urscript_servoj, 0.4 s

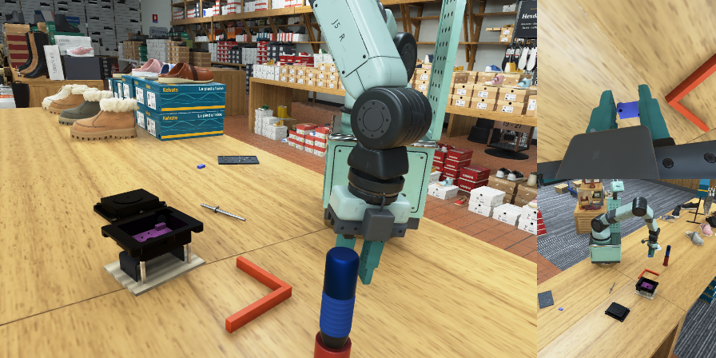R joints -57 54 39 115 -65 41 34, 41 392 97, 10 -4 -99, 95 30 8, 27. Camera 81 870 389, 17 -93 -32, -98 -19 4
servoj([-0.9914, 0.9351, 0.6825, 2.0097, -1.1321, 0.7116, 0.5986])
rq_move(181)

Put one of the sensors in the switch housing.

servoj([-0.7607, 0.9434, 0.7584, 1.9134, -1.0656, 0.8356, 0.1032])
rq_move(189)
